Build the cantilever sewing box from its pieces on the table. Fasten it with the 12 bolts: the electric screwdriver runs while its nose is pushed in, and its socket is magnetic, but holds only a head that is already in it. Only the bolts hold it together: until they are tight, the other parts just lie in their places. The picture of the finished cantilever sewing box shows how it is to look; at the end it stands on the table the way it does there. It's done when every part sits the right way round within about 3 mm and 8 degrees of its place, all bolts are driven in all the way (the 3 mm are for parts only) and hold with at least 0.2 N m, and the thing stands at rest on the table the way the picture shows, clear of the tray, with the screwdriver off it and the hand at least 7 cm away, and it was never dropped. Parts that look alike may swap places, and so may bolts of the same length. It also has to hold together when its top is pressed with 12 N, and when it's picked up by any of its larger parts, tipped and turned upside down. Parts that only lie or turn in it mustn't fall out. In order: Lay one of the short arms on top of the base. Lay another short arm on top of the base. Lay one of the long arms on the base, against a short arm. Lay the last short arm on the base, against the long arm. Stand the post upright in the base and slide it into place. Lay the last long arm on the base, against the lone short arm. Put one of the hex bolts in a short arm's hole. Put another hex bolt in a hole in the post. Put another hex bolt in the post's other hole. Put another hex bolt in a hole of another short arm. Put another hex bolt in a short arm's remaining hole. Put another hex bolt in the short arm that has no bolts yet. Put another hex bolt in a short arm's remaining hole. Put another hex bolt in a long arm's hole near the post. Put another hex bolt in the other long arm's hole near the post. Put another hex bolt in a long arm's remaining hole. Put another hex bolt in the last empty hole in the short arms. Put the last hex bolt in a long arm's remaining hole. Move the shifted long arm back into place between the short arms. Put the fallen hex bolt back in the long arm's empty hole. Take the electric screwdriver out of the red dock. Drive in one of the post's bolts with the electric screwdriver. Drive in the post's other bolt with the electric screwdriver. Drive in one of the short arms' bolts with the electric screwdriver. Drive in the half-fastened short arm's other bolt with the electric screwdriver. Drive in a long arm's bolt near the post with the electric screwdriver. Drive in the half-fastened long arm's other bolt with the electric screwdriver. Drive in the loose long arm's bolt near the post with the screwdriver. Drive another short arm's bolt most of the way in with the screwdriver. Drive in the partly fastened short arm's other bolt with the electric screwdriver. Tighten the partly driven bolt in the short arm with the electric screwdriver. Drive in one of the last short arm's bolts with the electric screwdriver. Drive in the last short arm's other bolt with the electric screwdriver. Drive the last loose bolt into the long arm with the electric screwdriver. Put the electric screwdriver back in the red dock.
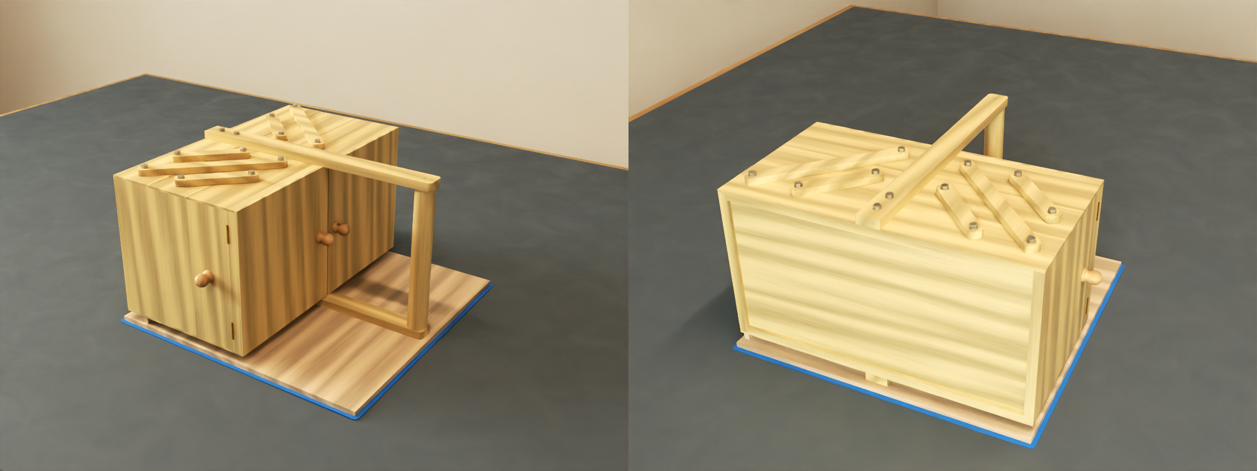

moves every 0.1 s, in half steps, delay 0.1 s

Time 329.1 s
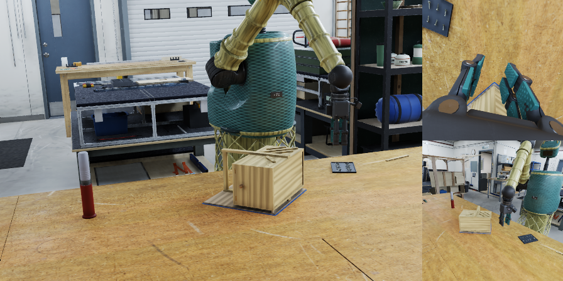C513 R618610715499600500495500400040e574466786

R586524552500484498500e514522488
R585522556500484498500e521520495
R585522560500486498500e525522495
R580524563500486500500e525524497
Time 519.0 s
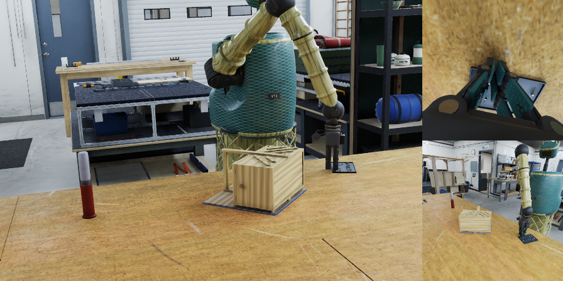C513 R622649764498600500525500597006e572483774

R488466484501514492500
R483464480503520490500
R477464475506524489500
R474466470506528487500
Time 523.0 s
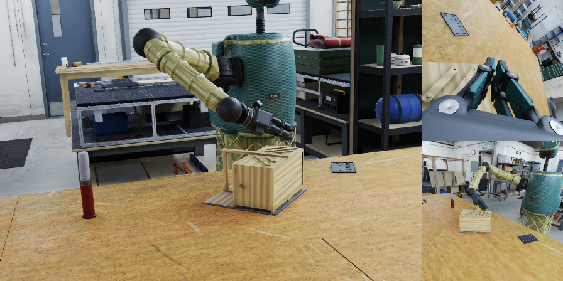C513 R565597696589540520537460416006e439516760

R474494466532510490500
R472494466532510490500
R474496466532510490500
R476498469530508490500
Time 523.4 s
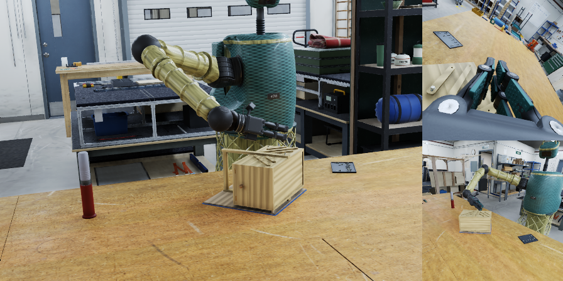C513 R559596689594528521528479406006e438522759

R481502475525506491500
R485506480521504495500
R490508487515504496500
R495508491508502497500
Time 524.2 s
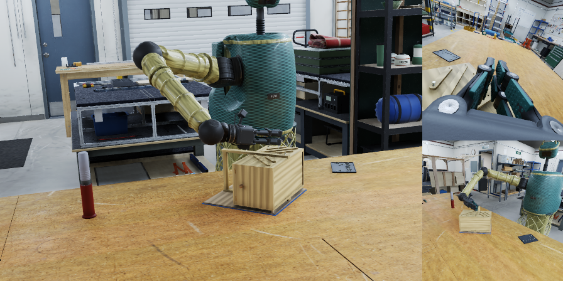C513 R553598682596517521521500402006e440528756

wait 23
R502500500
R504504499
R505510495
R505516491
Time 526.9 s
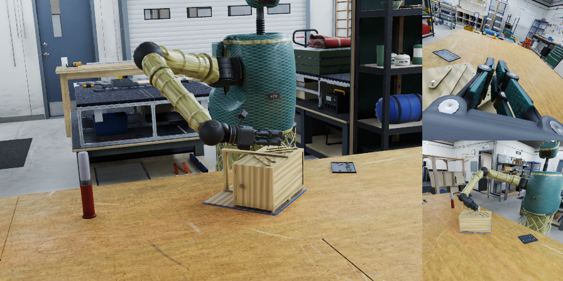C513 R554599681596517521521500402006e440528756

R505518491
R505514495
R502508500
R502504502
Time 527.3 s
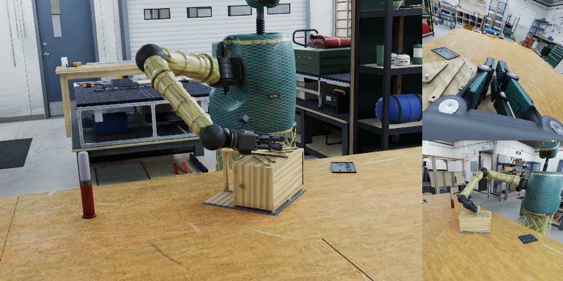C513 R554602680596517521521500402006e442531754

hold
hold
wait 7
R500500500
R500502500
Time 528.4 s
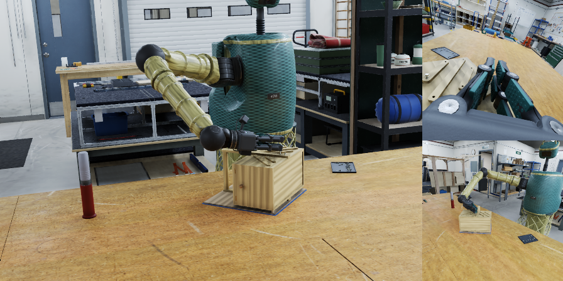C513 R554603680596517521521500402006e442531754

hold
R502502500
R502502500
hold
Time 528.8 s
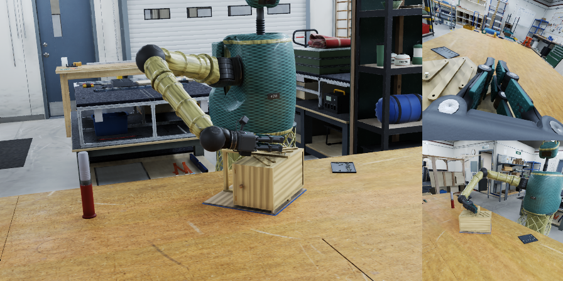C513 R554603680596517521521500402006e442531754

R502502500
hold
hold
hold
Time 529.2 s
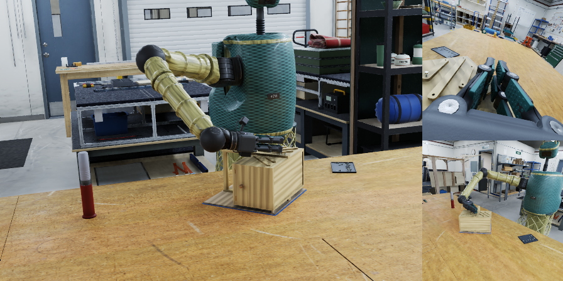C513 R554604680596517521521500402006e442531753

hold
Re508488497
hold
hold
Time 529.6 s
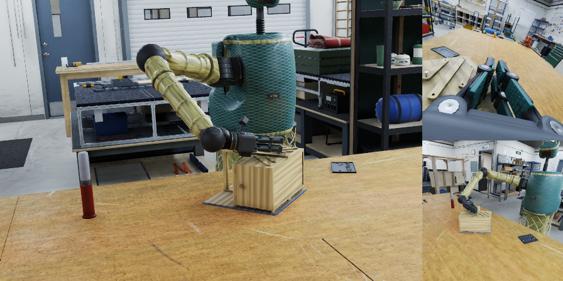C513 R554604680596517521521500402006e443530753

hold
hold
hold
R500502502
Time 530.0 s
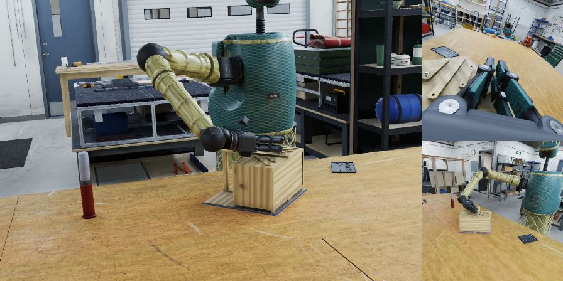C513 R554604680596517521521500402006e444530753

R500506502
R502508500
R502506500
R502502500
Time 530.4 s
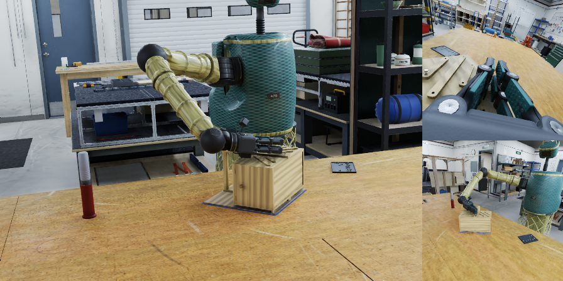C513 R554605680596517521521500402006e444530753

R502502500
hold
hold
hold
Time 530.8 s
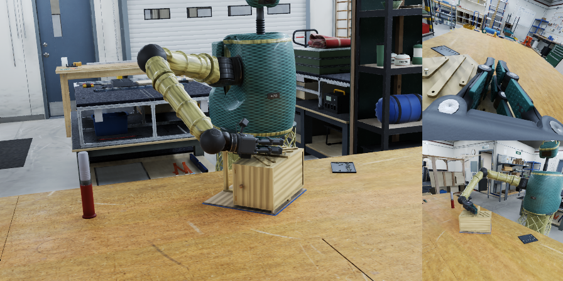C513 R554605680596517521521500402006e444531753

R502502502
hold
R502500502
R500500502
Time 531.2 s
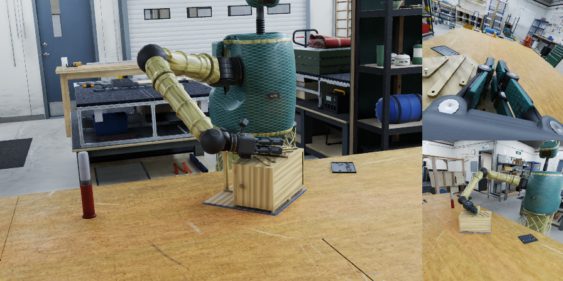C513 R554605680596516521521500402006e444531753

hold
R500502500
R500500498500500500500
R502500498
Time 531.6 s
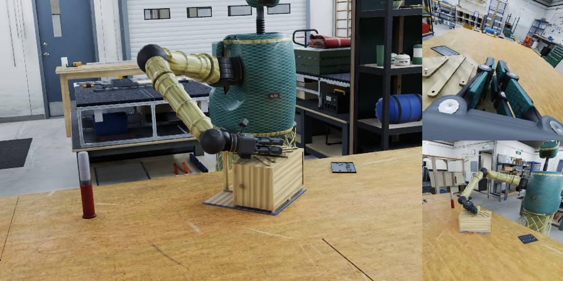C513 R554605680596516521521500402006e444531753

hold
hold
R502500500
hold
hold
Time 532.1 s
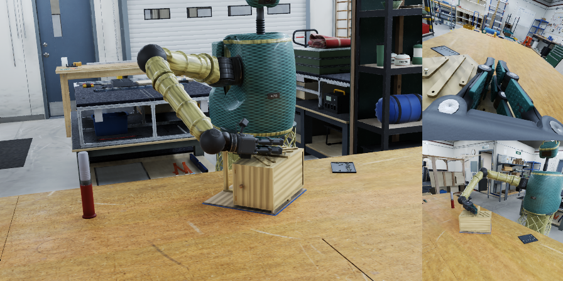C513 R554605680596516521521500402006e444531753

hold
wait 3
Re527470492
hold
hold
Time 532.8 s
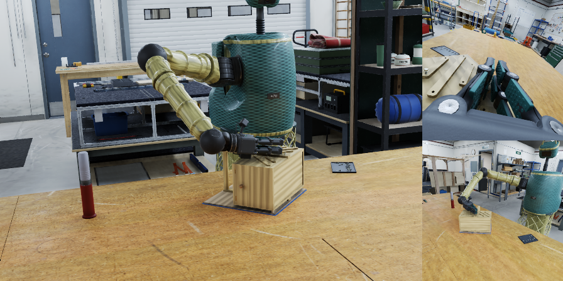C513 R554605680596516521521500402006e446529752

hold
hold
hold
hold
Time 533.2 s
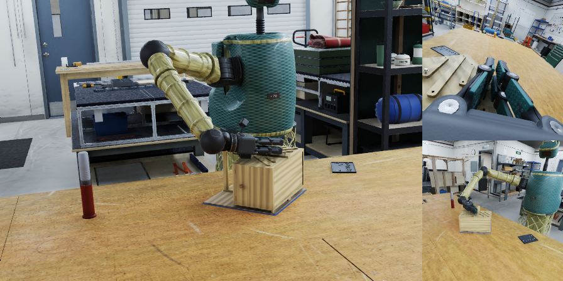C513 R554605680596516521521500402006e447527752

hold
hold
hold
hold
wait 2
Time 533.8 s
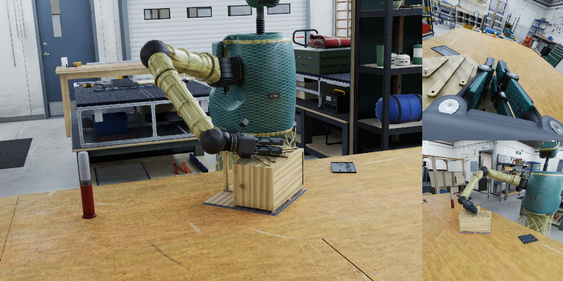C513 R554605680596516521521500402006e447527752

hold
hold
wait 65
R502500500500500500507
hold
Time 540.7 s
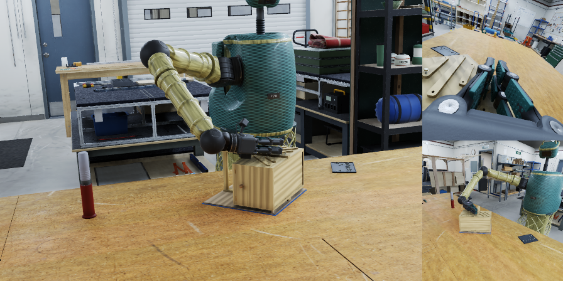C513 R554605680596516521521500402006e447527752

hold
hold
hold
R500496502
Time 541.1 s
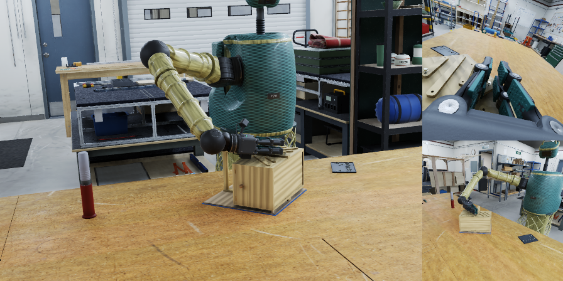C513 R554605679596516521521500402013e447527752

R500492502
R503486504496500501500
R509482507494498501500
R512478514488498502500
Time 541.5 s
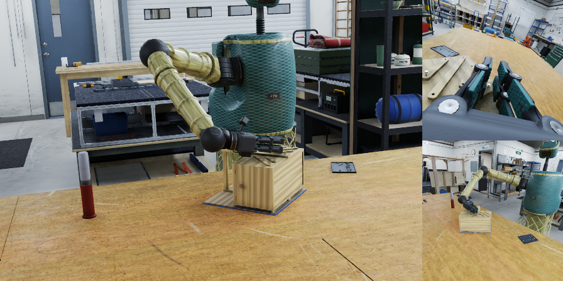C513 R555603680596517521521498402013e447526752

R515476520483496506500
R521478527477494507500
R530482532471492508500
R534488535466492510500
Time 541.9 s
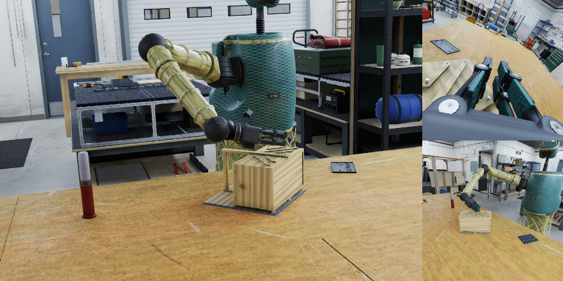C513 R558599685595524521525486404013e445521755

R534490535466490510500
R531494536466490510500
R532496534466488512500
R532498534468488512500
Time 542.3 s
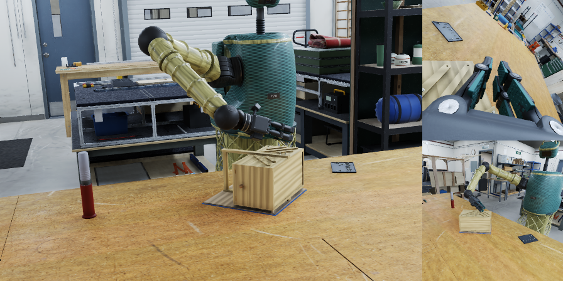C513 R565598692591535520533464413013e445514757

R534498535468486510500
R534498535468486510500
R536498533468486512504
R536498533468484512500
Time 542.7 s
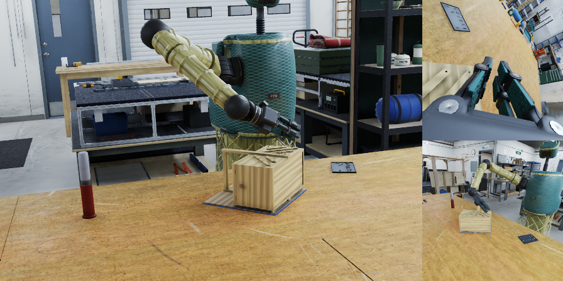C513 R572598699586547519545448427013e448508758

R538496533470482512500
R536498533470482510500
R536500535470482510500
R534504535470480510500
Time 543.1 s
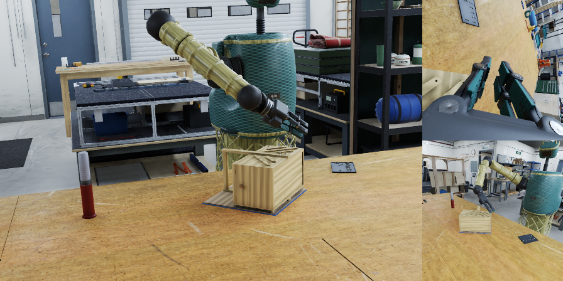C513 R580597706580558518557438447017e454500759

R532504532472480512500
R532510532472480512500
R533512537472478512504
R531518536474476513500
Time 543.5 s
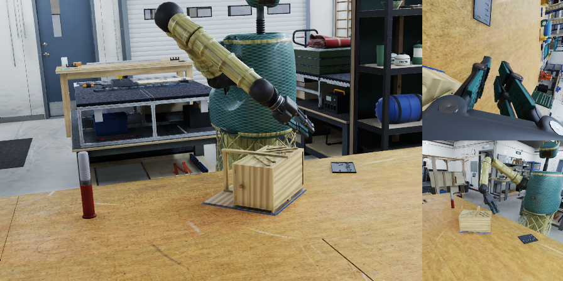C513 R587599713572568516569434470017e462492759

R528526534476476513500
R528530534476476511500
R530530536476476511500
R531530536476476513500
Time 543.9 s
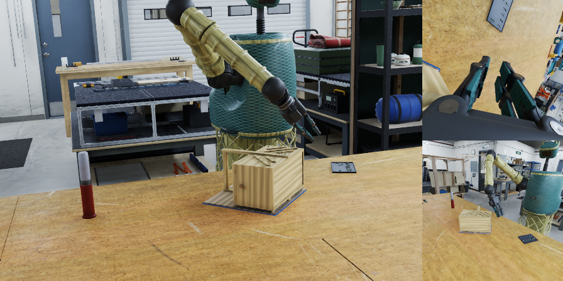C513 R593605721563576515578437496021e473486759

R534530535476474513506
R536528535478474513500
R534528533480472514500
R532528532480472514500
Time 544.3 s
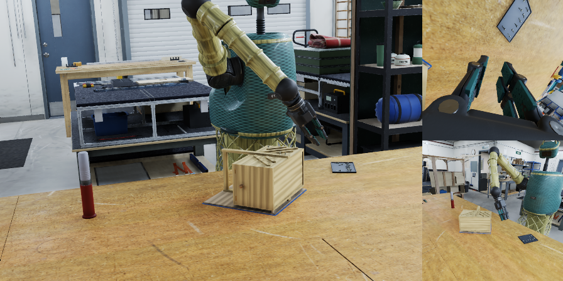C513 R600611728553584512582446521027e489480758

R533532537480472512500
R533532539482472512500
R531532536482472514500
R532530534482470514500
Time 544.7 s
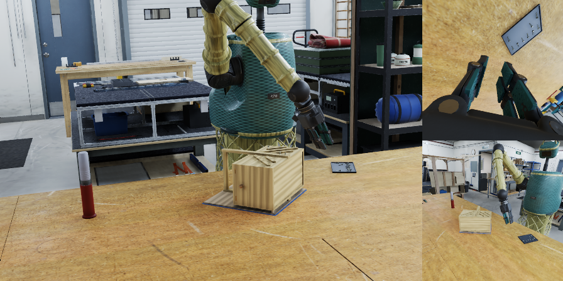C513 R607618736542590510579458545027e507476760

R533528537484470514500
R531528536486470514500
R530528534486470514500
R530528534486470514500
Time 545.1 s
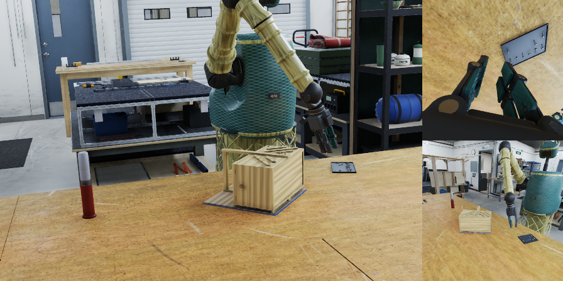C513 R614624743530595508570472566027e527473764

R532528534488470515500
R532528534490468515500
R532528532490468515500
R532526532490468515500e579510527
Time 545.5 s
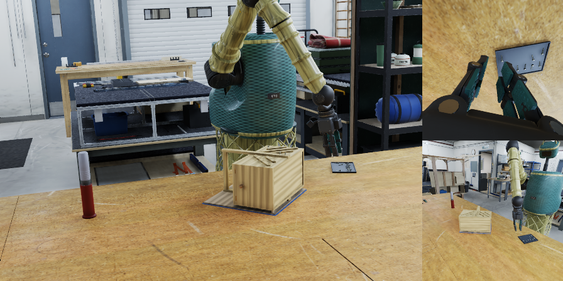C513 R621631750518598505554485583027e547473769

R534526535492468515500
R532526534494468515500
R530528532494470515500
R527528528494474513500
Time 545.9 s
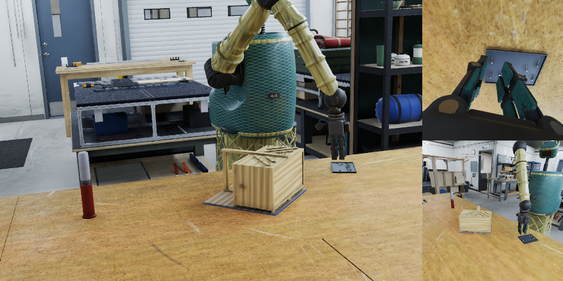C513 R627636757506600503534495594027e563475775

R523528523497478510500
R516526516497484508500
R507522509499490504500
R503516504500496502500
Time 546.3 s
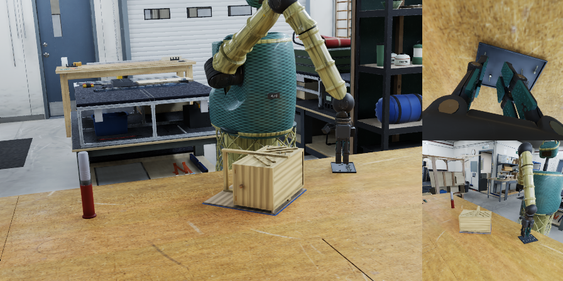C513 R632642762498600500520500598027e575480779

R502512500e503510494
R500508500
hold
hold
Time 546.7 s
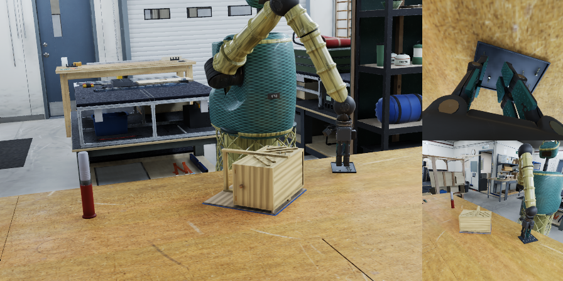C513 R632645762498600500519500598027e577482778

hold
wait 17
R500502500
R500506500500500500489
R502508500e499508492
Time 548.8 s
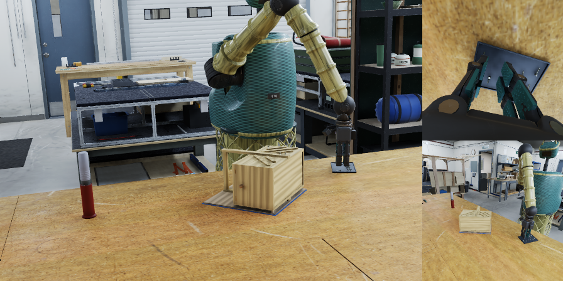C513 R632645762498600500519500598027e577482778

R502510502500500500483e497510490
R500510502
R500512502
R502512500e503512492
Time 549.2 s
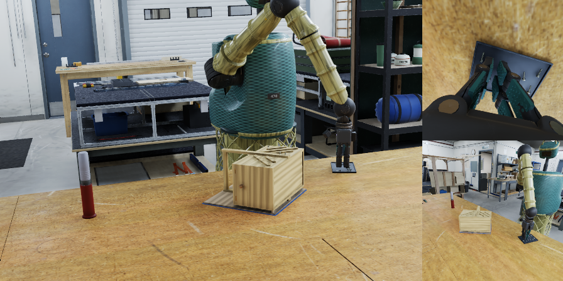C513 R632647762498600501519500598010e577484777

R502514500500502500500e500514488
R500512500e496512485
R500508500e494510487
R500504500
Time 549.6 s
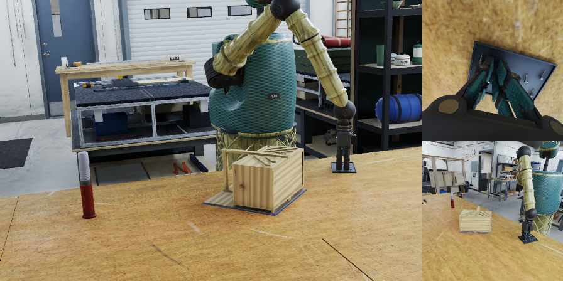C513 R632650762498600501520500598010e577487774

R500504500
R500500500
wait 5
R500500502500500500495
R500500502500500500495
R500500500500500500490
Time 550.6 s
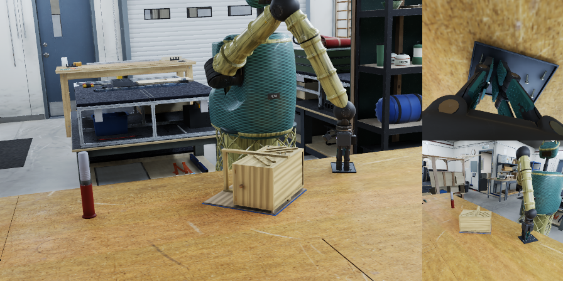C513 R633650762498600500520500598010e576487774

hold
hold
hold
hold
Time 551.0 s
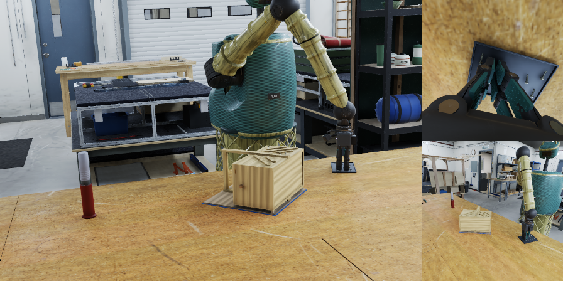C513 R632650762498600501520500598006e576487774

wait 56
R500494500
R498488498
R495482491500502498500
R492478481501508496500
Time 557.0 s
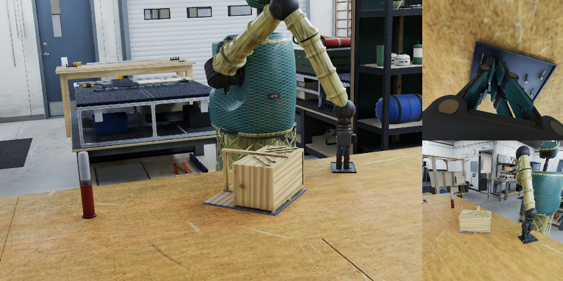C513 R632648762498600500520500598006e576486774

R488470466501514494500
R484464453503518492500
R480464441506524489500
R477468432506528487500
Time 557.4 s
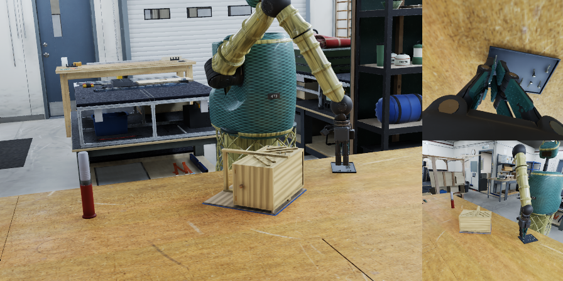C513 R630642754504600502531497595006e567483771

R475468430506530485500
R477466432506532485500
R476466434508532485500
R476468436508532485500
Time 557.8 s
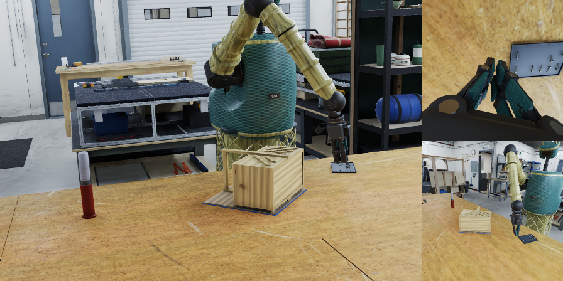C513 R624635739515599504551488585006e549482763

R478470439510532485500
R478470441510530485500
R475470442512530487500
R473468442512530487500
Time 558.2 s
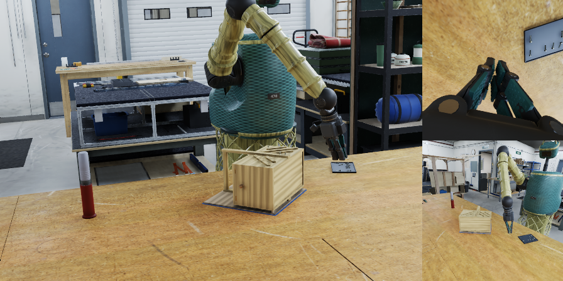C513 R619628726527596507567476570006e532484756

R471468444514530486500
R471468448514530486500e412522478
R470468450516530486500
R470470452516530486500
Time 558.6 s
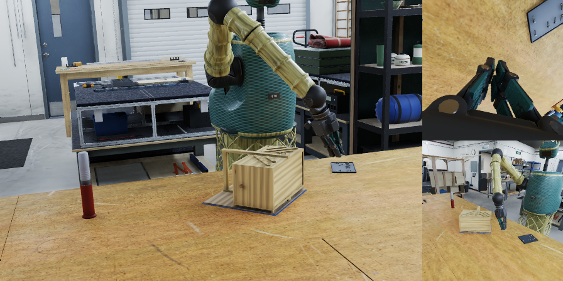C513 R613621714538592509578463550006e514487752

R469476458518528488500
R469476460518528488500
R469478460518528486500
R469480462518526486500
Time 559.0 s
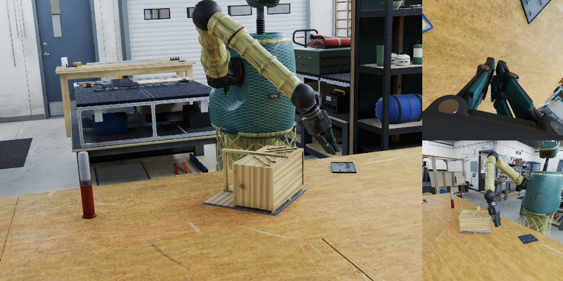C513 R606616705549587511582450527006e499492749

R469480464520526488500
R470480468522526489500
R469480472524526487500
R469480474522526487500
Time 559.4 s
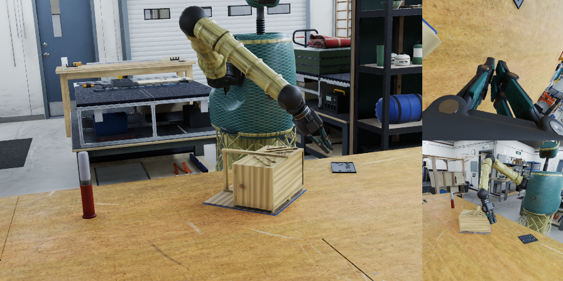C513 R600611697559580514580441502006e486497748

R467480475524524489500
R465480477524524489500
R466482479526522489500
R466482481526522487500
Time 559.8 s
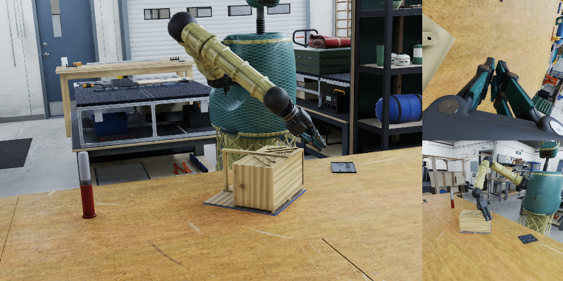C513 R592607692568572515573436477006e475502749

R466480483526522487500
R464478485526522489500
R463478489528520490500
R463480493528518490500
